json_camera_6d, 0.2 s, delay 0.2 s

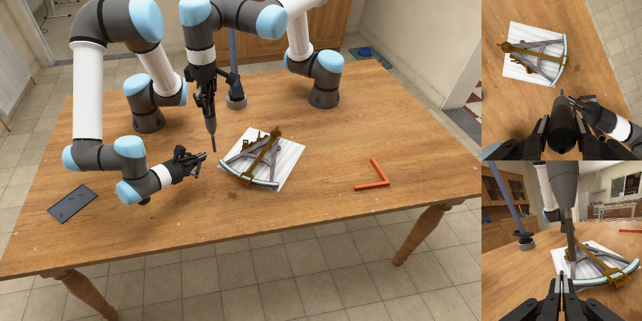R -143 -9 1044, 66 -37 66, 72 58 -39, 2. L -98 -170 912, 4 70 71, -28 70 -66, 37. Camera 1625, -3 -69 -72
{"right": {"position": [-0.143, -0.009, 1.044], "rotation": [0.233, -0.728, -0.645, 0.716, 0.577, -0.393], "gripper": 0.002}, "left": {"position": [-0.098, -0.170, 0.912], "rotation": [0.960, 0.168, -0.222, -0.275, 0.696, -0.663], "gripper": 0.037}}

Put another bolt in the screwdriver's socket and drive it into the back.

{"right": {"position": [-0.110, -0.003, 1.065], "rotation": [0.072, -0.772, -0.631, 0.743, 0.463, -0.483], "gripper": 0.000}, "left": {"position": [-0.098, -0.171, 0.911], "rotation": [0.961, 0.168, -0.221, -0.275, 0.696, -0.663], "gripper": 0.027}}
